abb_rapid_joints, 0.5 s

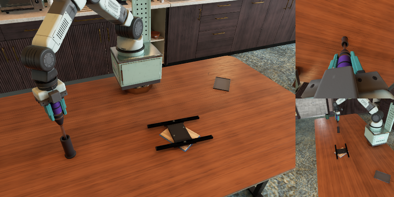R joints 49 47 8 76 -8 57 -64, 419 -439 994, 0 0 -100, 42 -91 0, 37. Camera 1099 -329 1505, -76 28 -59, 35 94 -1
MoveAbsJ [49.1,47.2,8.5,76.1,-7.6,57.3,-64.2], vmax, fine, tool0;
g_MoveTo 37.3;

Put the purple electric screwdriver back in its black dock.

MoveAbsJ [48.8,53.5,7.6,77.5,-8.3,49.5,-63.8], vmax, fine, tool0;
g_MoveTo 0.3;
